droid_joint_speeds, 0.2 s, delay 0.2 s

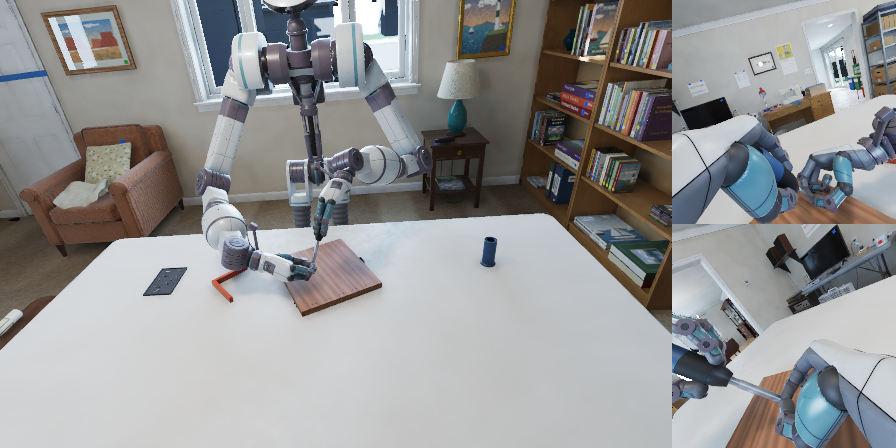R joints 28 25 -37 80 103 -53 -7, 581 31 64, -46 80 -40, 87 49 -2, 0, tips 24 50 133, 28 66 136, 9 56 79. L joints 8 30 -28 129 2 -57 46, 541 67 180, 34 -31 -89, -93 4 -37, 21, tips 22 -36 153, 33 -79 154, 9 -76 154. Torso joints 565. Base. Camera 1546 199 760, -87 -7 -49, -4 100 -9

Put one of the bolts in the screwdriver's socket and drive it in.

[0.00, 0.00, 0.01, -0.02, 0.01, -0.01, -0.01, 1.00, 0.000, 0.000, 0.000, 0.000, 0.000, 0.000, 0.000, 0.000, 0.000, 0.00, 0.00, 0.00, 0.00, 0.00, 0.00, 0.00, 0.94, 0.000, 0.000, 0.000, 0.000, 0.000, 0.000, 0.000, 0.000, 0.000, 0.000, 0.000, 0.000, 0.00]
